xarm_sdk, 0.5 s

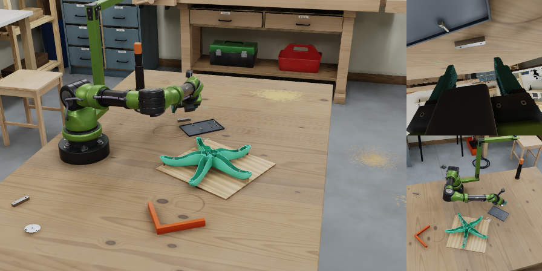R 251 348 55, -37 65 -67, -87 -50 0, 70. Camera 788 -1380 809, -23 87 -44, 97 25 -1
arm.set_servo_cartesian([251.5, 348.0, 54.5, -179.8, 48.2, -59.8])
arm.set_gripper_position(633)

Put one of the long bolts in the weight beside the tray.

arm.set_servo_cartesian([251.6, 347.9, 76.3, -179.8, 48.2, -59.8])
arm.set_gripper_position(289)
